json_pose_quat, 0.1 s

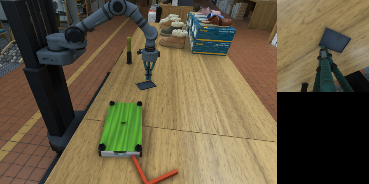R 630 32 30, -1 0 -100, 16 -99 0, 6. Base. Camera 695 -981 610, -11 82 -57, 99 14 2
{"arm": {"position": [0.630, 0.032, 0.030], "rotation": [0.002, -0.997, -0.080, 0.003], "gripper": 0.006}, "base": [0.000, 0.000, 0.000]}

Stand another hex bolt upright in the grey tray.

{"arm": {"position": [0.627, 0.039, 0.031], "rotation": [0.001, -0.987, -0.163, 0.003], "gripper": 0.007}}
